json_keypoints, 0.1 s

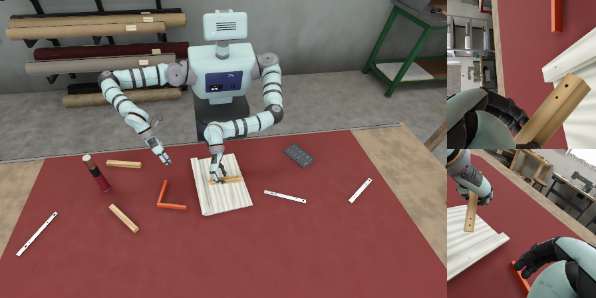R 489 -308 177, -8 28 -96, 96 28 0, 45, tips 12 11 104, 20 68 106, 5 68 105. L 599 -75 125, 37 49 -78, -80 60 0, 16, tips 14 -27 103, 20 -56 105, 5 -55 104. Base. Camera 1180 -180 981, -65 11 -75, 16 99 1
{"right": {"points": [498.0, -341.1, 291.7, 457.7, -317.1, 176.6, 519.7, -298.9, 176.8], "thumb": [12.2, 10.7, 104.1], "index": [20.3, 68.2, 105.6], "middle": [5.4, 67.8, 105.2]}, "left": {"points": [554.3, -134.6, 218.9, 584.9, -64.5, 124.7, 613.3, -86.0, 124.7], "thumb": [13.8, -27.0, 103.3], "index": [19.8, -55.7, 104.8], "middle": [5.2, -54.8, 104.4]}, "base": [0.0, 0.0, 0.000]}

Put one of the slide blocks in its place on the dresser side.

{"right": {"points": [485.4, -340.3, 294.3, 450.0, -335.1, 175.2, 511.7, -314.6, 175.5], "thumb": [12.2, 11.1, 104.1], "index": [20.3, 68.4, 105.6], "middle": [5.4, 68.4, 105.1]}, "left": {"points": [571.6, -129.5, 222.8, 596.1, -70.1, 121.0, 613.8, -80.8, 121.1], "thumb": [15.3, -46.9, 95.3], "index": [18.5, -45.1, 101.6], "middle": [4.8, -45.5, 100.8]}, "base": [0.0, -0.3, 0.000]}
